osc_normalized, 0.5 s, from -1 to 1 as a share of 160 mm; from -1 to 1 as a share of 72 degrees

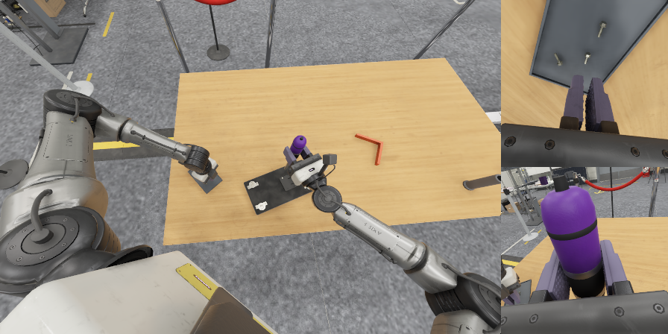R 484 55 1049, 50 86 1, 86 -50 0, 36. L 301 311 809, 0 -6 -100, 100 6 0, 8. Base. Head 34 68. Camera 206 32 1516, 30 20 -93, 56 -83 0

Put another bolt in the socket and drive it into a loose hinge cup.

[0.000, 0.000, 0.000, 0.000, 0.000, 0.000, 0.99, -0.009, 0.015, -0.096, 0.001, -0.006, -0.006, 0.81, 0.000, 0.000, 0.000, 0.000, 0.000]
